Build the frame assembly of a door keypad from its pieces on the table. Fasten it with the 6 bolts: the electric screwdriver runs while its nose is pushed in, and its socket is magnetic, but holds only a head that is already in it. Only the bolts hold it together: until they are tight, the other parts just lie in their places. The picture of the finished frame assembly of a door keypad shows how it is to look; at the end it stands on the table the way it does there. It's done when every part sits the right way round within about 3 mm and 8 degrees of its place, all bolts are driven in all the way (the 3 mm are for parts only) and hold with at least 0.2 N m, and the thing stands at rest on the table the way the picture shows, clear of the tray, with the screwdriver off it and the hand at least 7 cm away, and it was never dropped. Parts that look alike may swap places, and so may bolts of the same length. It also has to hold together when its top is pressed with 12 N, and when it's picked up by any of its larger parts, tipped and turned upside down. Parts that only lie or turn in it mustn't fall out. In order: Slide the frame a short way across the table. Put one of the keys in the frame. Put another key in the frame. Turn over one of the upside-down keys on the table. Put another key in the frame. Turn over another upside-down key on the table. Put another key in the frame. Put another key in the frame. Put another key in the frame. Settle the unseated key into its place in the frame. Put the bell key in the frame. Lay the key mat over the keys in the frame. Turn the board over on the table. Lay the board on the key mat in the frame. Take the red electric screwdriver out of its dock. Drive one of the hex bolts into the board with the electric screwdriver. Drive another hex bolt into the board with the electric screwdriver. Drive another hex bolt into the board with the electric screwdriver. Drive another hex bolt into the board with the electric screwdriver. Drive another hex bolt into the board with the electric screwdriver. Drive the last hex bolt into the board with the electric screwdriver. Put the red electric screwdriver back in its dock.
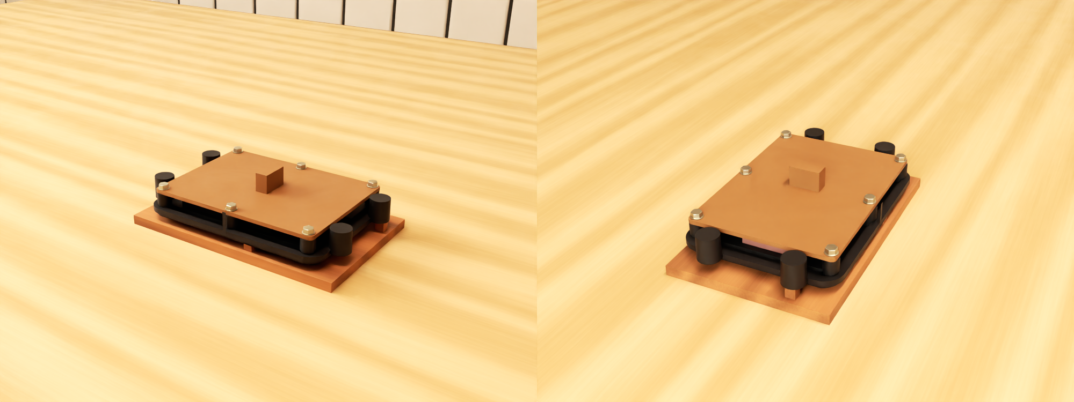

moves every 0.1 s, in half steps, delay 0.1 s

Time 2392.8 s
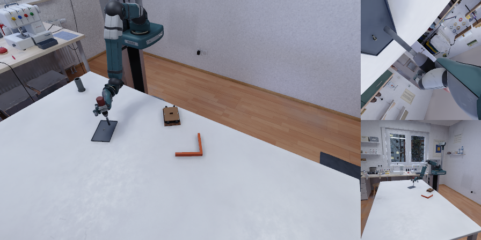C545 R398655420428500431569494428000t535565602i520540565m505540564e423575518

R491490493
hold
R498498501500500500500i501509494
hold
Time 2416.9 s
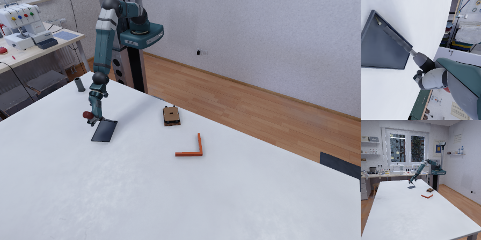C545 R389673414433562459559512421000t535565602i520540565m505540564e420572520

R482532491527514480500
R483526495524512483500m501506495
R489520500521510486500i502509494
R499518503512506492500
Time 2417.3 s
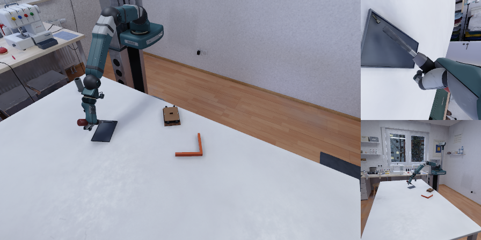C545 R384680413439576479554521418000t535565602i519540565m505540564e417582518

R506518506505502496500
hold
R505500502501500497500
hold
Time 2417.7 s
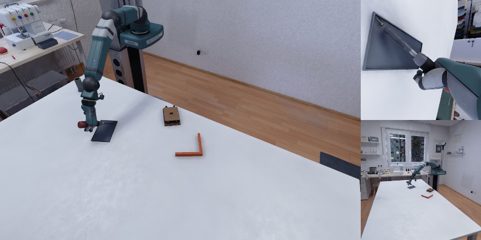C545 R384683415440579483553523418000t535565602i520540565m506540564e416585517

Rm500506495
hold
Ri501509493
hold
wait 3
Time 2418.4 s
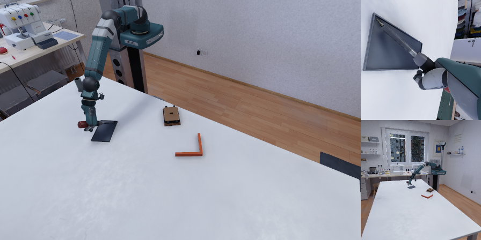C545 R385683415441579484553523418000t535565602i520540564m505540564e416585517

hold
hold
hold
Ri502509494
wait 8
Ri501509493
hold
hold
hold
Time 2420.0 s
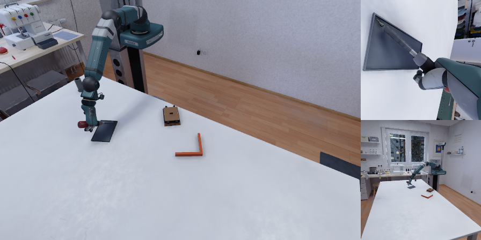C545 R385683415441579484553523418000t535565602i521540564m505540563e416585517

hold
Ri501509494
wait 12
R504498499
R506500498
R508502499500498500500i500509494
R509502501
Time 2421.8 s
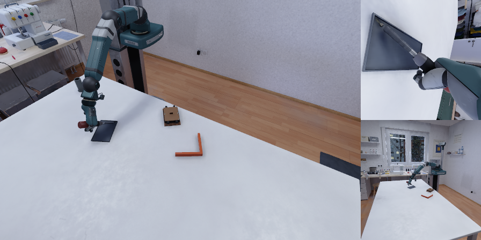C545 R385684414441579483553523418000t535565602i520540565m505540563e416586517

R507502502
R507500502
R508498504
R506498504i502509494
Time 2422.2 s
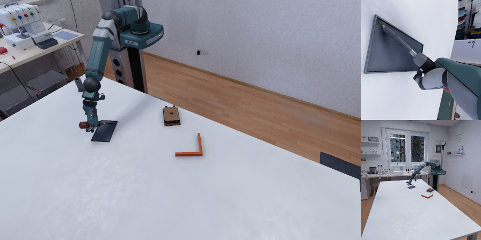C545 R386684415441579483554523419000t535565602i519540565m505540564e417586517

hold
R505498502
hold
R505500502
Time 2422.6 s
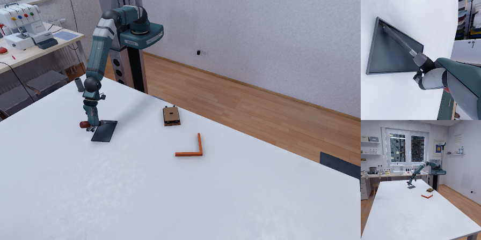C545 R386684415441579483554523419000t535565602i520540565m505540564e417585517

R505504502
R504504501
hold
hold
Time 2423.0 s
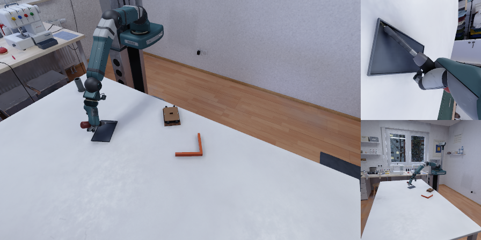C545 R387685416441579483554523419000t535565602i520540565m505540564e417585517

R504500499500498500500
R511498490504490505500
R516498486506486506500
R505498496503496501500
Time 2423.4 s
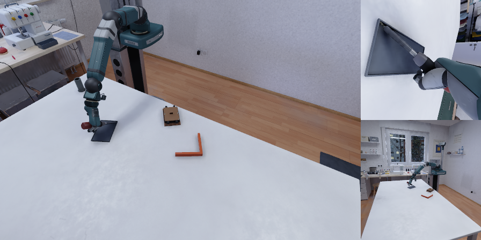C545 R388685414440578482557526422000t535565602i520540565m505540564e418586516

R491500512497506497500
R487500517494510494500
R487500517493512492500
R489500517493512492500
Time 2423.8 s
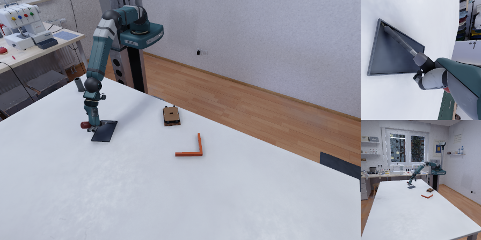C545 R387685416441579484554523419000t535565602i520540565m505540564e417585517

R491500518491512493500
R491500518492512494500
R491502516492510494500
R491502518492510494500
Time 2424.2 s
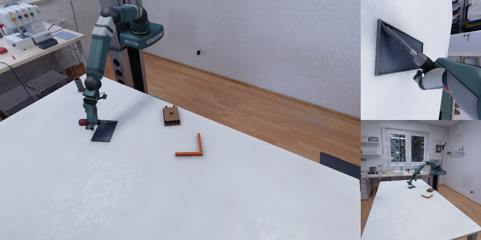C545 R384685420444581484546515413000t535565602i520540565m505540564e416582518

R494500519492510494500
R494500519490510495500
R494502519489510493500
R494502519490510495500
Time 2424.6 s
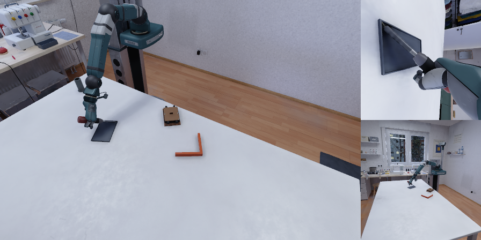C545 R382686423446583483539507408000t535565602i520540565m505540564e414578519

R495500517490508495500
R495500517488508496500i501508493
R497500516488508496500
R499500509
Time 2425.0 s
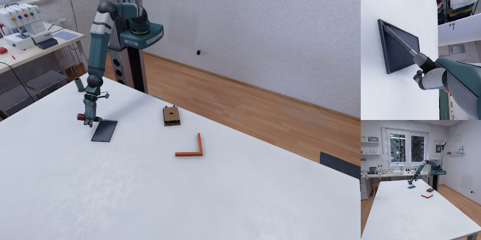C545 R381686427448583481532498405000t535565602i520540564m505540563e413576520

hold
R500498500
R501496502
R503494501
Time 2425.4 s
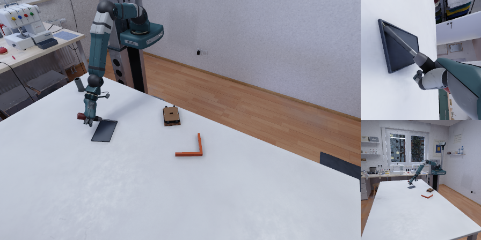C545 R381686427449583480531496405000t535565602i520540564m505540563e413576520

R502494499
R502494499
R504494499
R504494499
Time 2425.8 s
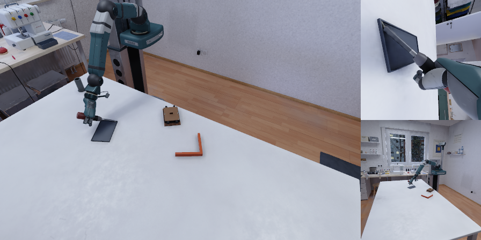C545 R380685427448583480531496405000t535565602i520540564m505540563e413575521

R501496497i502509494
R497496497
R497494499
R497492499499500498500i501509494
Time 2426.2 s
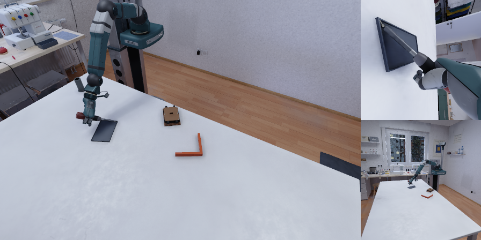C545 R380685427448583480531496405000t535565602i521540564m505540563e413575521

R499492498m500506496
R499494498499500498500
hold
hold
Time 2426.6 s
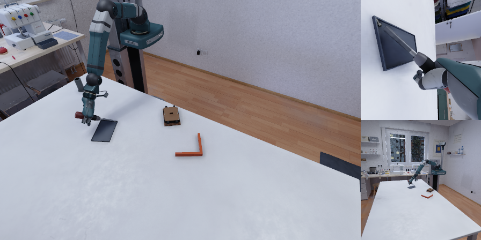C545 R379684427448583480530496405000t535565602i521540565m505540564e413575521

hold
Ri501509494
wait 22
Ri500509494
Rm501506496
hold
hold
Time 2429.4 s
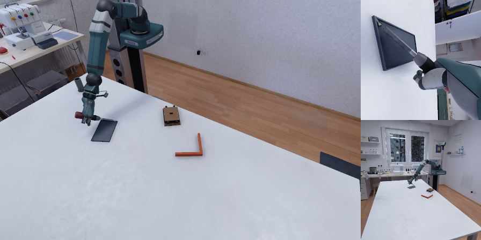C545 R379684427448583480530496405000t535565602i520540565m505540564e412575521

hold
Ri502509493
hold
hold
Rm500506495
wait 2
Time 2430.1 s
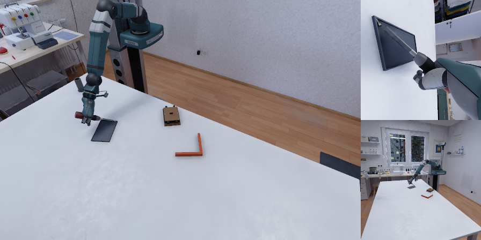C545 R379684427448583480530496405000t535565602i520540565m506540564e412575521

hold
hold
hold
Rm500506496
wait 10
Rm499506495
hold
Ri501509494
hold
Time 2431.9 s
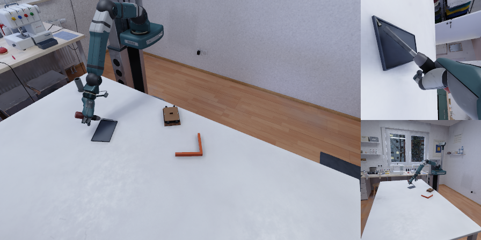C545 R379684427448583480530496405000t535565602i520540564m505540563e412575521

hold
Rm501506496
hold
hold
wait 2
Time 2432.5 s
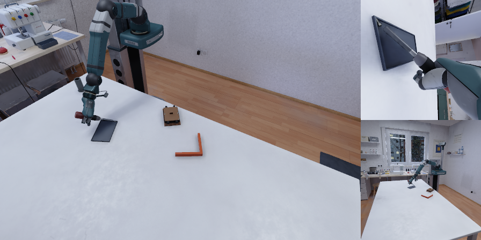C545 R379684427448583480530496405000t535565602i520540565m505540564e412575521

hold
hold
hold
hold
hold
hold
Rm500505495
Ri502509494
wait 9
Ri501509493m500506496
hold
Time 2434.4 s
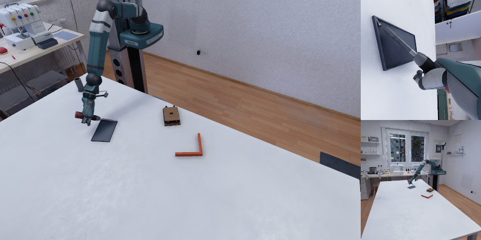C545 R379684427448583480530496405000t535565602i521540565m505540563e412575521

hold
R504494499498498501500i501509494
R509486495493494509500
R514476493488488515500
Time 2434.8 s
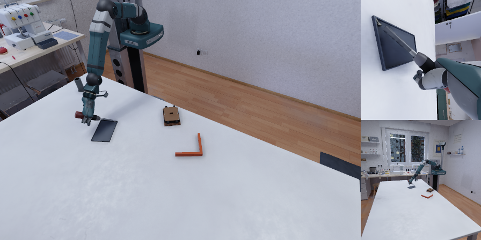C545 R379683426447582478532495405000t535565602i520540565m505540564e413574521

R516470492486486520500
R518464490484484522500
R520464491483484525500
R523466494482484527500
